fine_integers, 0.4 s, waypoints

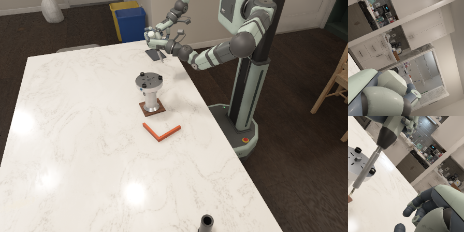R 482 -2 1018, 23 18 -96, 94 22 27, 6, tips 15 26 90, 15 53 92, 5 36 62, -8 34 55. L 568 106 1146, 25 -86 44, -97 -20 17, 0, tips 31 -51 87, 17 -31 66, 5 -27 62, -7 -23 59. Base. Camera 745 1123 1613, -20 -68 -70, -96 29 -1
48241,-167,101800,18659,23985,4401,611,1470,2590,9045,1513,5292,9193,478,3631,6219,-841,3386,5538,56850,10620,114590,10604,-6464,14756,0,3126,-5146,8716,1663,-3070,6564,454,-2673,6238,-721,-2331,5907,0,0,0

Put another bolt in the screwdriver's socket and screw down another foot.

48219,4633,103394,16112,25163,6265,646,1446,2564,9076,1509,5280,9194,471,3637,6236,-839,3386,5548,54991,14681,118101,10252,-10887,15027,0,2870,-6212,8078,1676,-3678,4274,492,-3785,4360,-775,-3429,4107,-4,-2,0
